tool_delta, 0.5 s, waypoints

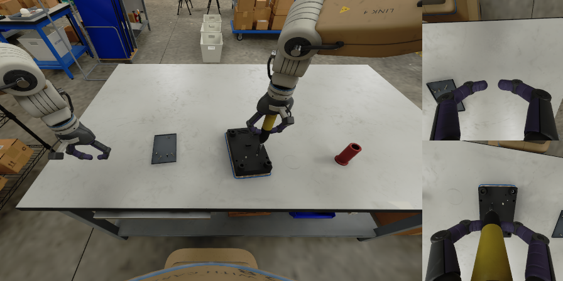R 168 401 362, -1 100 0, -100 -1 -8, 23, tips 0 -22 130, 0 18 131. L -371 466 309, 0 100 -1, -100 0 0, 17, tips 0 17 130, 0 -16 130. Base. Head 0 50. Camera 574, 0 77 64, 100 0 0

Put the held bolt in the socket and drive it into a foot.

R500500504500500500485t500519488i500471479 L500500500500500500501t500500500i500500500
